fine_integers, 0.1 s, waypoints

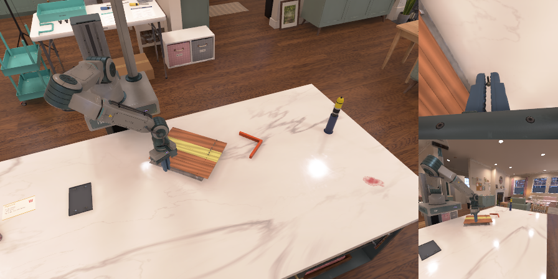R 483 151 79, 9 -1 -100, 38 -92 4, 6. Base. Camera 1300 31 1047, -66 26 -70, 38 92 -1
48290,15146,7905,30535,6133,1371,614,0,0,0

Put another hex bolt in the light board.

47731,22194,7787,30715,3432,-929,13,-6,1,5
